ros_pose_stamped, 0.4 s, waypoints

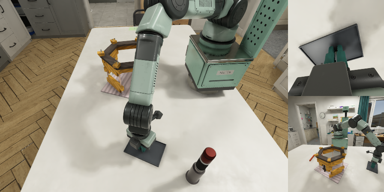R 387 378 17, -4 -4 -100, 78 -63 0, 10. Camera 395 648 584, -4 -70 -72, -100 7 -1
pose: {position: {x: 0.3870, y: 0.3776, z: 0.0174}, orientation: {x: 0.902, y: 0.431, z: -0.024, w: 0.009}}
gripper: {position: 0.0100}

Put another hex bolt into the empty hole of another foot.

pose: {position: {x: 0.3870, y: 0.3771, z: 0.0157}, orientation: {x: 0.904, y: 0.427, z: -0.024, w: 0.009}}
gripper: {position: 0.0000}
